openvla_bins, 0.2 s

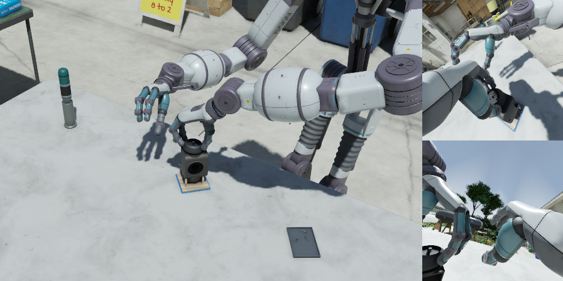R -185 -55 1567, -12 93 -35, -33 -37 -87, 84, tips 21 6 153, 34 110 155, 9 110 154. L -55 4 1583, -6 78 63, 93 27 -25, 50, tips 22 -23 153, 34 -93 154, 8 -93 154. Base. Camera 1112, 5 -80 -60

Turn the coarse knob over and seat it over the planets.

128 128 128 128 128 128 180 128 128 128 128 128 128 128 128 128 128 128 129 128 131 130 76 128 128 128 128 128 128 129 129 129 128 128 128
